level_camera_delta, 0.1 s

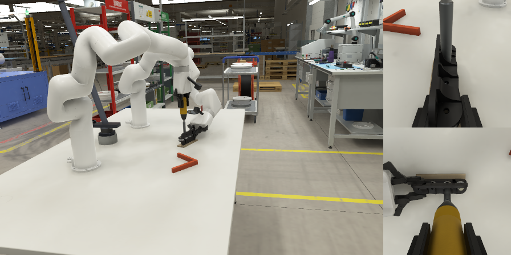R -52 285 1474, 1 100 0, -56 1 -83, 35. L -8 465 1541, -51 38 -77, -83 0 56, 28. Camera 507, -1 27 96, 100 4 0

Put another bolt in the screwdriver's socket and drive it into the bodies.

R500490501500500500465 L499507500501499499472
